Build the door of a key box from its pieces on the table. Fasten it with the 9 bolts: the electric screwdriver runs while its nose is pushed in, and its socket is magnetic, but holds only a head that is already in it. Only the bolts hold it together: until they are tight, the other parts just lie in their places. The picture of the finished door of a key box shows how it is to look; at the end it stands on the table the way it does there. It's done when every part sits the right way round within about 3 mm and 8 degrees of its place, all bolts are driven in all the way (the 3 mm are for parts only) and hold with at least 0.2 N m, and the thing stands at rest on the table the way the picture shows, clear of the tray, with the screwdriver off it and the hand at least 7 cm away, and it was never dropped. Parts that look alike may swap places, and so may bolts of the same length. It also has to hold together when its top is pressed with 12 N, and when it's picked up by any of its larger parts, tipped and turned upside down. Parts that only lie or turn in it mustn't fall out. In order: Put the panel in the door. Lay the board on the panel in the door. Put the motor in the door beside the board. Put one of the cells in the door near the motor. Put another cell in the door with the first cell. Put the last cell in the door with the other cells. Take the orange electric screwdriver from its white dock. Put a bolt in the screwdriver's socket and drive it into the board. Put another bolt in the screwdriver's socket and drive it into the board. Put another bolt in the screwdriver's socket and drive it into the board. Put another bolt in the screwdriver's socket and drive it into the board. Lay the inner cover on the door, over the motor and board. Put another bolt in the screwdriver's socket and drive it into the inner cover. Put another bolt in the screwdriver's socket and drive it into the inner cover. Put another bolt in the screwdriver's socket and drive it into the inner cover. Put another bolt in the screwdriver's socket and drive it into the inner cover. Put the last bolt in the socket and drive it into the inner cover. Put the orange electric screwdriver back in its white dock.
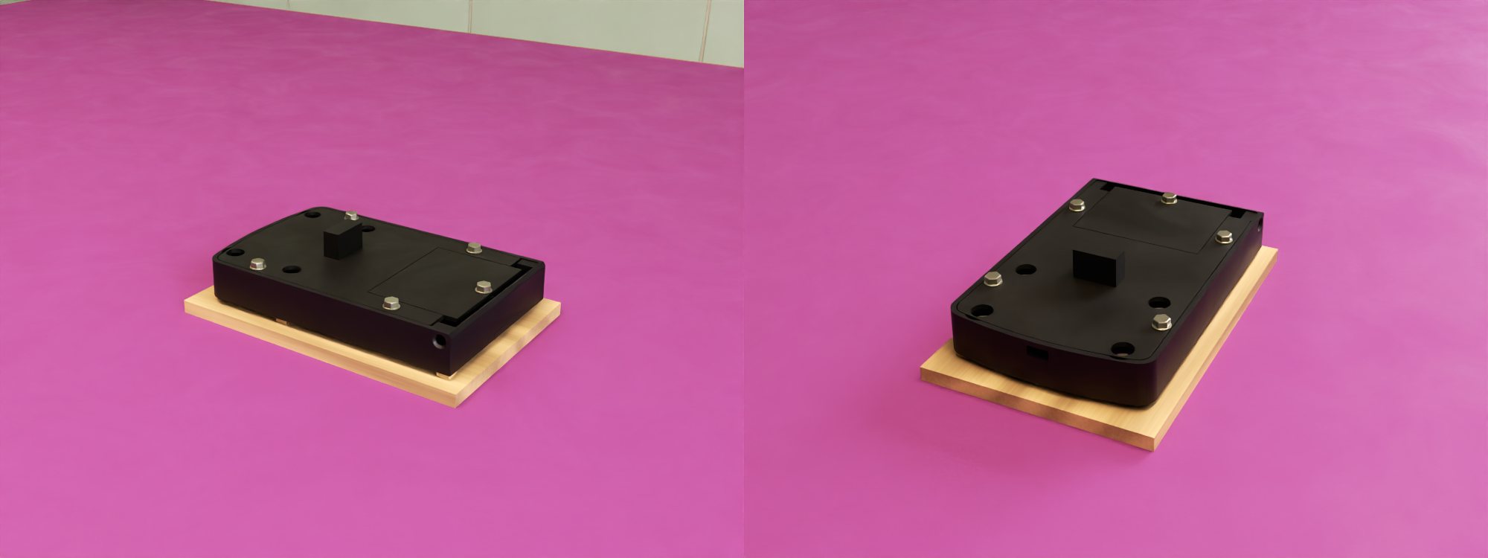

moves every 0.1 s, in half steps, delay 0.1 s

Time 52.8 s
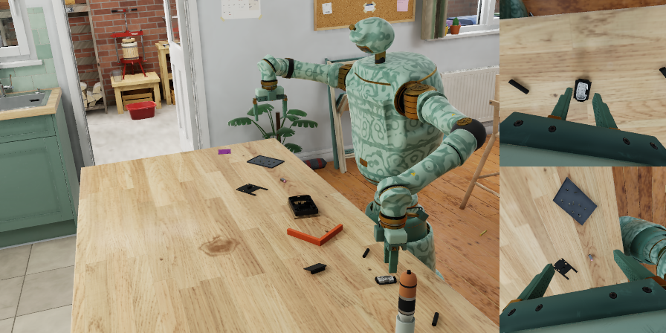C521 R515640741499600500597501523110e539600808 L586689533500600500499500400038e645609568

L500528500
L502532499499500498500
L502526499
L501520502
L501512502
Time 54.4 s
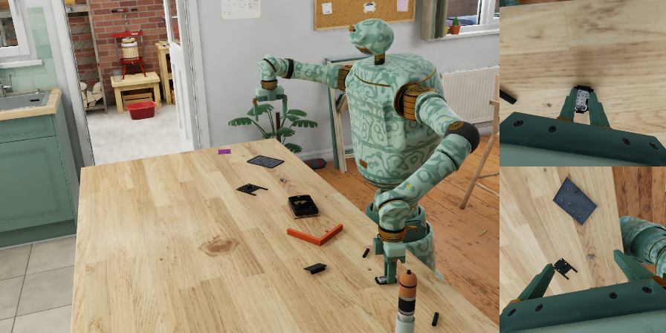C521 R515640741499600500597501523110e538601807 L586698533501600500499500400022e641611567

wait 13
L500498500
L500488500
L499474503
L496458513
L490450530
L480464557501500497500
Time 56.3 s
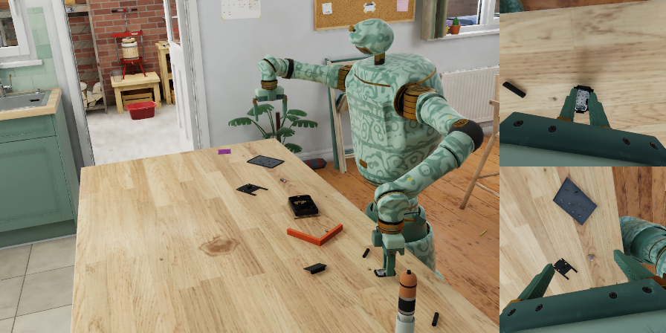C521 R515640741499600500597501523110e538601807 L585691535500600499499499400022e643610567

L470484582503498496500
L465494594503498496500
L464498597
L465498599501500497500
L467498599502498495500
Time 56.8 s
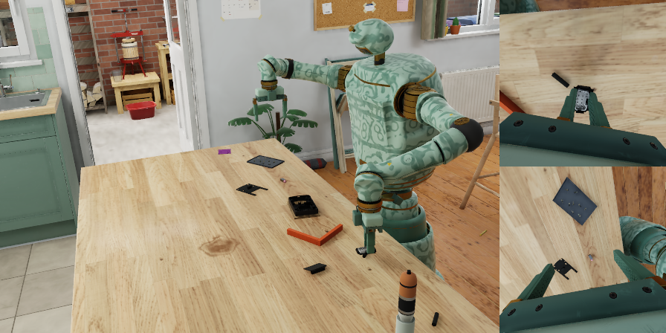C521 R515640741499600500597501523110e538601807 L576688557503600500500500400022e643609567

L467496599e455492500
L469494598503498496500
L469494598
L467494599501500497500
L465492599500500496500
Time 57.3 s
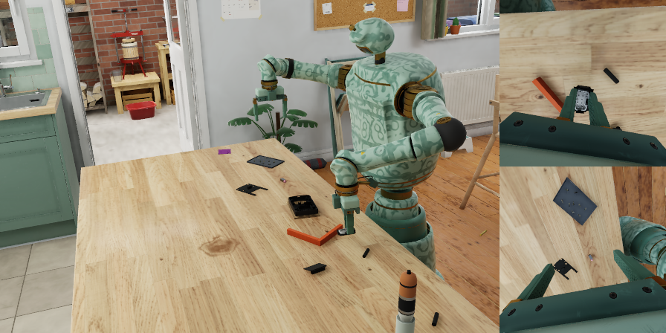C521 R515640741499600500597501522110e539600807 L567687585506600500502500400022e631608567

L464490597502498495500
L465490599
L467490595501498497500
L468494597
L469496598501500497500
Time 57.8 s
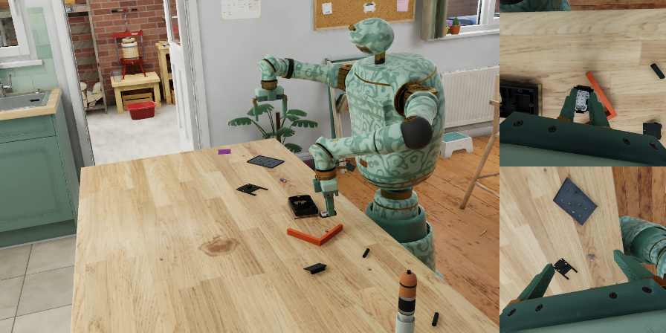C521 R515640741499600500597501523110e539600807 L557684611510599500504500400022e610607572

L471496598503500496500
L470496596503498496500
L466496593
L466494593501498497500
L466494593
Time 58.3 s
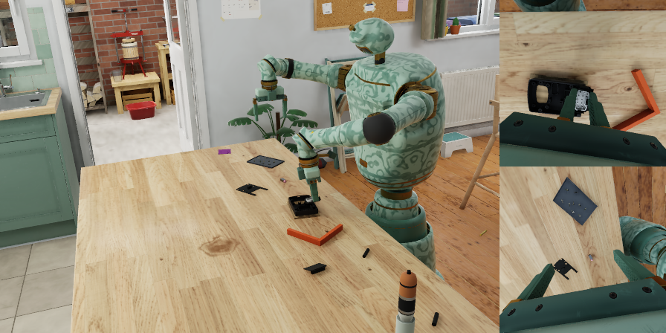C521 R515640741499600500597501523110e539600807 L547684638514599501505500400022e588607585

L467498590502500499500
L473508579501500497500
L479518560
L488520533
L496518511
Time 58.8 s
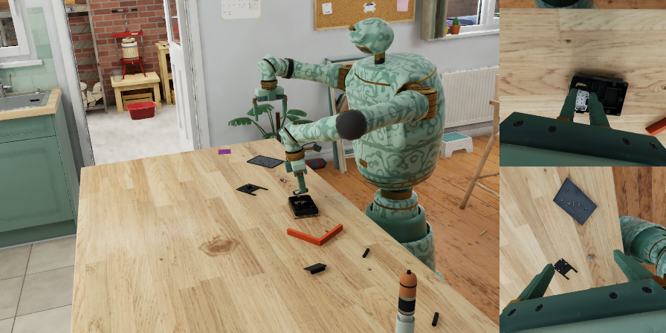C521 R515640741499600500597501523110e539600807 L539686659516599501505500400022e572608602

L500512500
L501506497
hold
L502500499
L502500499500498500500
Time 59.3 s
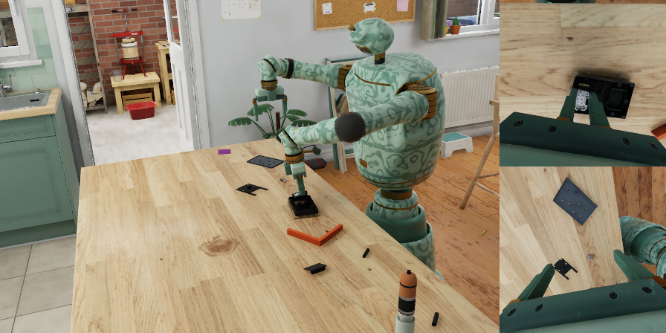C521 R515640741499600500597501523110e539600807 L539688659516599502505501400022e572610603

hold
hold
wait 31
L502510499
L504526498502502499500
L504528498
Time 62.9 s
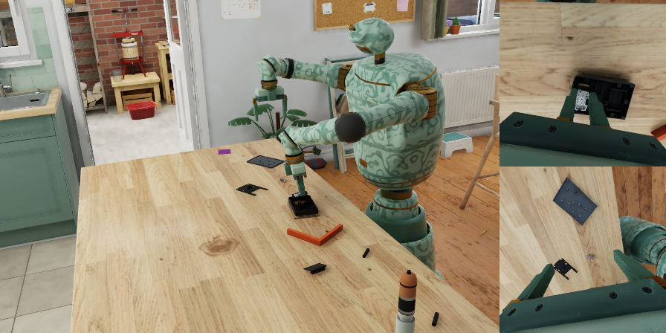C521 R515640741499600500597501523110e539600807 L539689659516599502506501400022e572611603

L502518499
L500508500
L497500499
L497498499499500503500
L498500501500502509500
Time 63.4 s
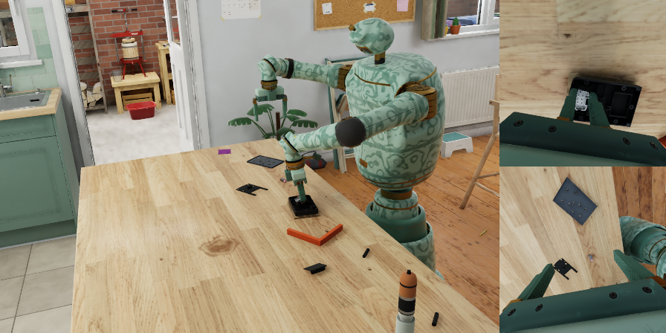C521 R515640741499600500597501523110e539600807 L539694658516599502505501400022e572614603

L500502500499502512500
L500502500499502512500
L500502500499502512500
L502502499497502513500e504492494
L502500499498500510500
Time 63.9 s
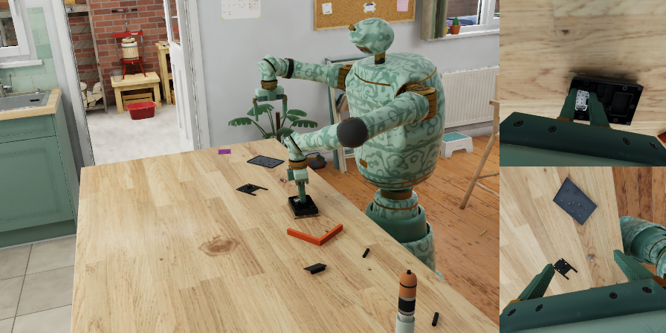C521 R515640741499600500597501523110e539600807 L539695658507600501504501400022e573614601

L500500500
L500500500500498500500
L500500500500496500500
hold
L500500500500498500500
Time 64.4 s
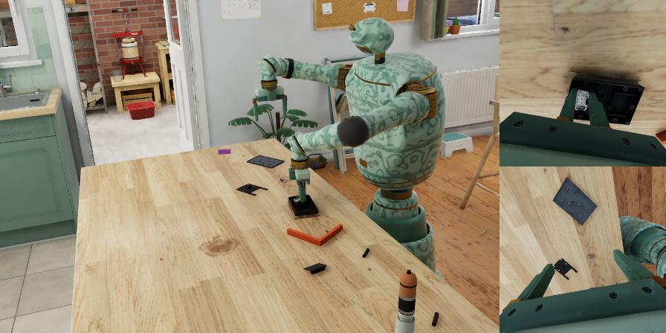C521 R515640741499600500597501522110e539600807 L539695658503600500505500400022e573613601

L500500500500496500500
L498500501
hold
hold
L500500500499500503500
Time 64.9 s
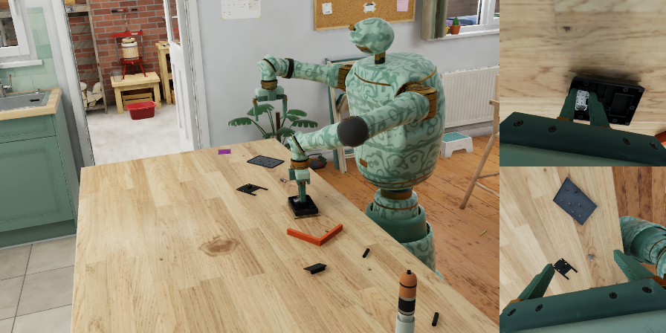C521 R515640741499600500597501523110e539600807 L539695658503600500507500400022e573613601

L499500498499502503500
hold
hold
L500502500
L502504499
